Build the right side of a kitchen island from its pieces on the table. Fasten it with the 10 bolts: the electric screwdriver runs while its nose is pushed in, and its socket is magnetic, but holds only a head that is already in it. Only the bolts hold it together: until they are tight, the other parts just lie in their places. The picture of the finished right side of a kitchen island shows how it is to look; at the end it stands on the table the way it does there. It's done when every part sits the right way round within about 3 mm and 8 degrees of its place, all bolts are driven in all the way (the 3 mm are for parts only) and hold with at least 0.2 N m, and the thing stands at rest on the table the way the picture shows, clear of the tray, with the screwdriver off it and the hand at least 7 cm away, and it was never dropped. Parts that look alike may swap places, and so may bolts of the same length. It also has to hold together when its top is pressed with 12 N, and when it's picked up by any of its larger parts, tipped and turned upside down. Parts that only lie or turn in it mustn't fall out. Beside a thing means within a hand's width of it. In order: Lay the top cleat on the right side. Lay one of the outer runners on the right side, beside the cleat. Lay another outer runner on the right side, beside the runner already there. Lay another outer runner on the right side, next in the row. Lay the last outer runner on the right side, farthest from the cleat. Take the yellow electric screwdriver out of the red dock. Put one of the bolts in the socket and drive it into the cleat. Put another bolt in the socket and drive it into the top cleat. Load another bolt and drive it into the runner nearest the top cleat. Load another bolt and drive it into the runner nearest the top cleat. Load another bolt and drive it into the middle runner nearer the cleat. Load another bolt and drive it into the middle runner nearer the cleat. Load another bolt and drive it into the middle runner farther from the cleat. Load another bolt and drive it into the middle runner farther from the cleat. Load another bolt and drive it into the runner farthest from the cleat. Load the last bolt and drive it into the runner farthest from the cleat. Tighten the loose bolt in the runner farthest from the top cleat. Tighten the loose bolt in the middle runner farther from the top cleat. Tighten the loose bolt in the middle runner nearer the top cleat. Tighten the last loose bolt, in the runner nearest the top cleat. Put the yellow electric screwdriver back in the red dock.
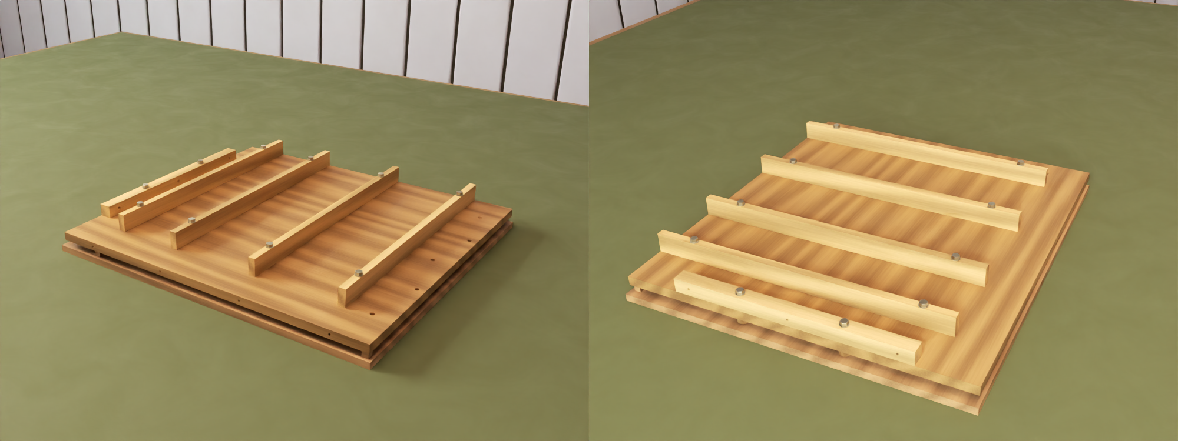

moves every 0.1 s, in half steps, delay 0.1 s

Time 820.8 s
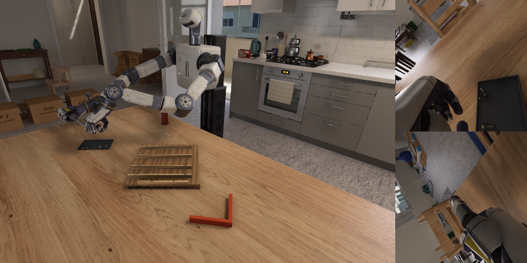C525 R313606542441457431440580501000t568593580i521545585m505541582r489540579l471545576e389582643 L386621495500600500587500550003t517466606i518440608m506457574r490460566l479461560e486594521

R446464563499512497500 L521498483500548500500
R456470552499510497500 L517496486500544500500
R466476539501508498500 L513498491500532500500
R480484524500506500500 L509500495500520500500
R490490511 L505500498500510500500
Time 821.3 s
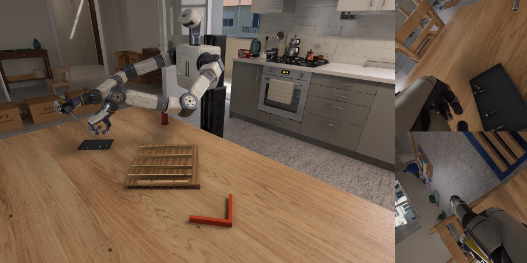C525 R302600555436457436441580506000t568593580i521545585m505541582r489540579l471545576e385578650 L389621492500600500598500518003t517466606i518440608m506457574r490460566l479461560e489592518

hold
hold
hold
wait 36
L499504502
L493518506
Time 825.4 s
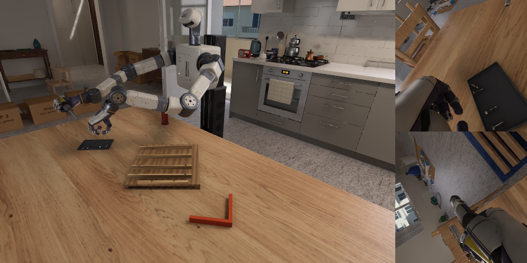C525 R301599556435457437441580506000t568593580i521545585m505541582r489540579l471545576e385578650 L390621491500600499599500515003t517466606i518440608m506457574r490460566l479461560e489592518

L485534513502502501500
L477552520e489512515
L474564523
L475566521500502500500
L479560517
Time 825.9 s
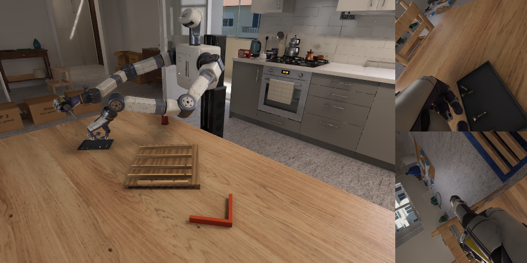C525 R301599556435457437441580506000t568593580i521545585m505541582r489540579l471545576e385578650 L385634495500600500599500514003t517466606i518440608m506457574r490460566l479461560e486595522

L489546510499502502500
L496534505
R500498500
L500504500
hold
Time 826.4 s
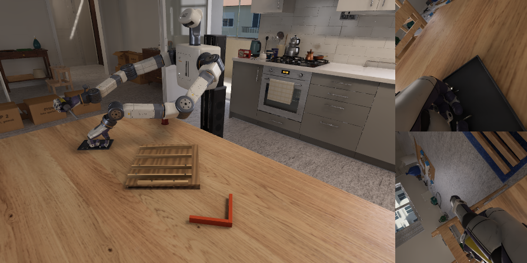C525 R301599556435457437441580506000t568593580i521545585m505541582r489540579l471545576e385578650 L383641497500600500599500513003t517466606i518440608m506457574r490460566l479461560e485597524

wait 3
L502500501
L502502501
hold
L500504500
L500504500
L500506500t500499500i500502500
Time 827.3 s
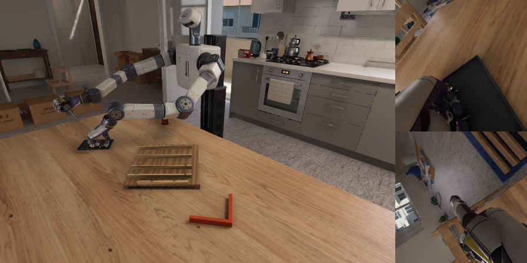C525 R301599556435457437441580506000t568593580i521545585m505541582r489540579l471545576e385578650 L383641497499600500599501513002t517466606i518441608m506457574r490460566l479461560e485598524

Lt500499499i500501499l500500499
L502504501t500497498i500504498m500500498r500500498l500500498
Lt501494497i501506497m501500497r500500497l501500497
Lt501495498i501505498m501500497r500500497
Lm500500497r500500497l501499497
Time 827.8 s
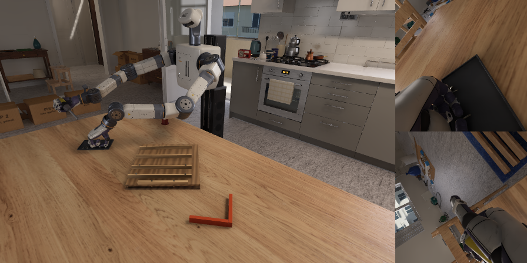C525 R301599556435457437441580506000t568593580i521545585m505541582r489540579l471545576e385578650 L383641497499600500599501513000t518461604i519446605m507457571r490460563l479461557e485598525

Lt500498500i500502500m500500497r500500497
Lt500498500m500500497r500500497l500500498
Lt500498500i500503500m500500497r500500497l500500498
L500500500t500497499m500500497l500500498
Li500503499m500500497r500499497l500499498
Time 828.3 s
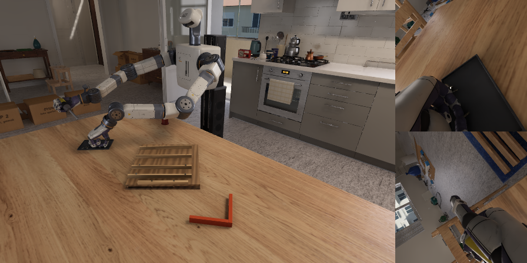C525 R301599556435457437441580506000t568593580i521545585m505541582r489540579l471545576e385578650 L383641497499600500599501513000t518460604i519447606m507457567r490460559l479460554e485598525

Lt500497500i500502500m500500497l500499498
Lt500499500i500501500m500499498
Lt500498500i500502500r500498499
Lm500499501r500499501l500500501
Lm500500502
hold
L500504500m500500502r500500501l500501501
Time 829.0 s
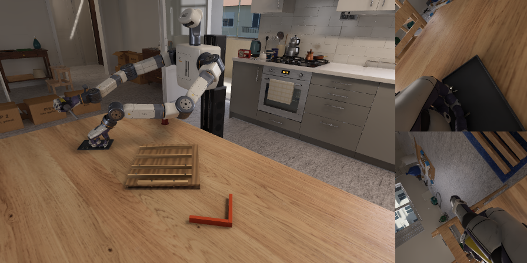C525 R301599556435457437441580506000t568593580i521545585m505541582r489540579l471545576e385578650 L383641497499600500599501513000t518460605i519447607m507456566r490458558l478459553e485598525

hold
Li500503499
hold
hold
hold
Lr500500501
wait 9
L502500501
L502492501
L504482502500504500500
L505468504500510500500t500497499i501503498
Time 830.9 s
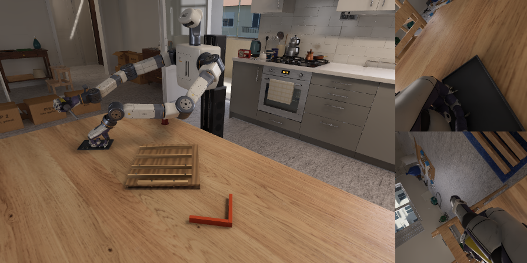C525 R301599556435457437441580506000t568593580i521545585m505541582r489540579l471545576e385578650 L383641497500600500599500513000t518460605i519447607m507456567r490458560l478460554e485597524

L511468510500522500500t500496499i501504498r499500499
L520480518500540500500t500495498i501504497m500500499l501499499
L530496525500554500500i501505497m500500498r500499498
L534502527500560500500t500494497i501506496m500500497r500499498l500499498
L534502527500562500500m500499498r500499498
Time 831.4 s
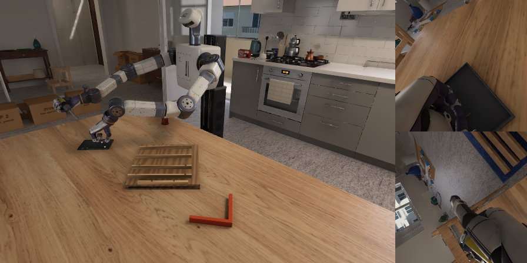C525 R301599556435457437441580506000t568593580i521545585m505541582r489540579l471545576e385578650 L388636501500600500599500485000t518460606i519447607m507456565r490458558l479459553e488596522

L535500529501562498500m500499498
L534498531503562499500r500500499
L534498531503562499500r500500499
L533500529500562500500t501495497
L535500529500562500500
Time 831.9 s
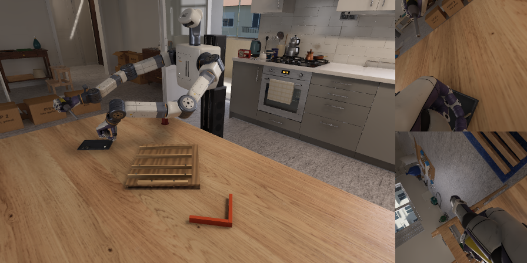C525 R301599556435457437441580506000t568593580i521545585m505541582r489540579l471545576e385578650 L396636508500600500579500438000t518460606i519447607m507455563r490457557l478459551e486595521

L535502529500562500500
L534502531501562498500
L532502530501562498500
L532502530501562498500
L530502530500562500500
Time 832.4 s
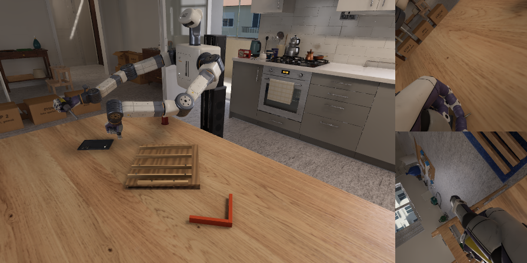C525 R301599556435457437441580506000t568593580i521545585m505541582r489540579l471545576e385578650 L404637515500600500538500407000t518460606i519447607m507455563r490457556l478459551e483592522

L531504528500558500500
L527510522501548498500
L517526515501530498500
L507532508501514498500
L501524503
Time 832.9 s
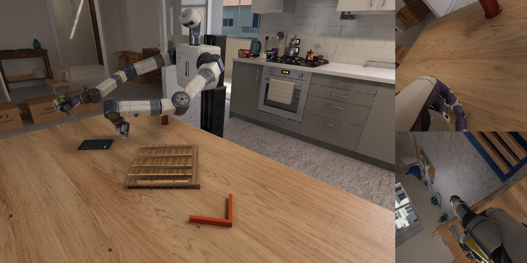C525 R301599556435457437441580506000t568593580i521545585m505541582r489540579l471545576e385578650 L409640520500600500500500400000t518460606i519447607m507455563r490457556l478459551e480592525

L500508500
Lt500495498
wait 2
Lt500496498i501505497
Lt500499499i500502499
Lt500501500i500499500
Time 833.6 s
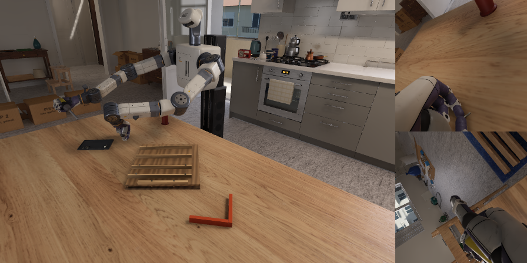C525 R301599556435457437441580506000t568593580i521545585m505541582r489540579l471545576e385578650 L409642520500600500499500400000t518460605i519447607m507455563r490457556l478459551e479592525

Lt500503500i500497500
hold
hold
Lt500502500i499496501
Li499495501
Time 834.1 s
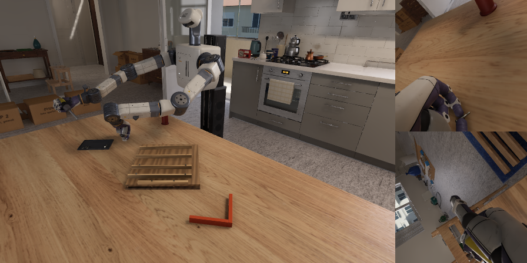C525 R301599556435457437441580506000t568593580i521545585m505541582r489540579l471545576e385578650 L409642520500600500500500400000t518463605i519445606m507455563r490457556l478459551e479592525

hold
Lt500501500i499497501
L500498500
L500490500
L500480500
L500464500m500501503r500501502l500500502
